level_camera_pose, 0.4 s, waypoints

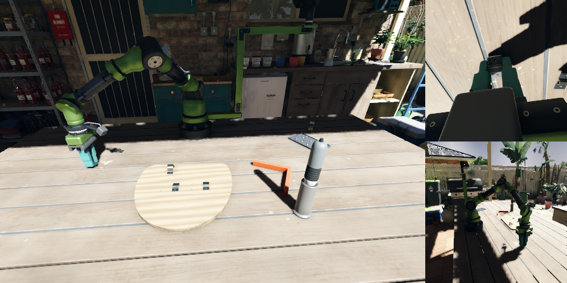R -463 399 612, 0 100 0, -4 0 100, 20. Camera 422, -1 47 88, 100 2 0
R384600403500600500496500600020

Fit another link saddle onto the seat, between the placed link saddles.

R392590400500600500484500599016
